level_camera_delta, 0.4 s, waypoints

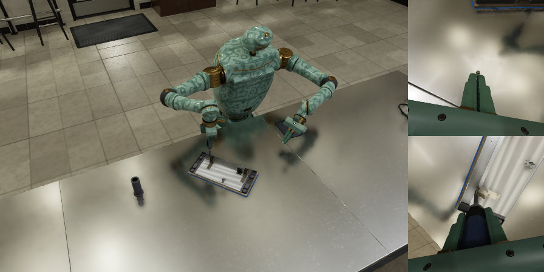R 7 1044 1070, 0 100 -1, 16 -1 -99, 30. L 405 1133 1159, -54 72 -44, -64 0 77, 2. Base. Camera 1192, -2 68 73, 100 2 0

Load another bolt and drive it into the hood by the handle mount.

R500504500501500500470 L500500500500500500498 B500500500
